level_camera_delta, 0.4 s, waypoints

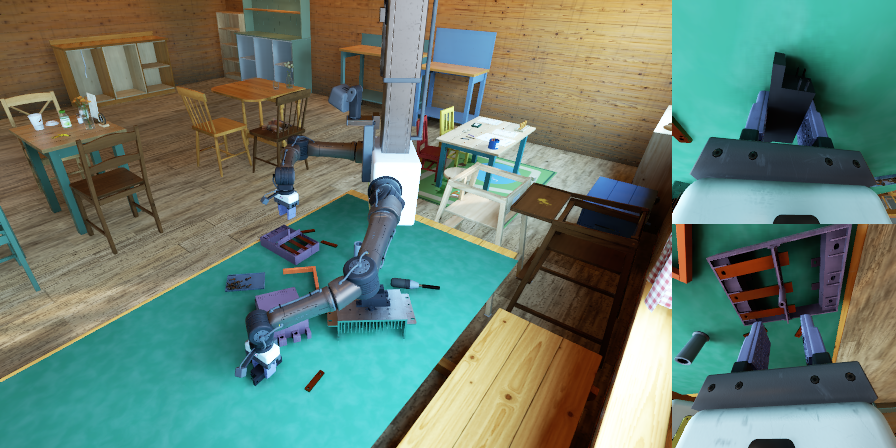R -201 849 1458, 0 100 0, -75 0 66, 40. L -211 1010 804, 0 100 0, -80 0 60, 36. Base. Camera 1024, 0 53 85, 100 0 0

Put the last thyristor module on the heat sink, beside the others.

R500500500 L516499497500508500464 B500500500
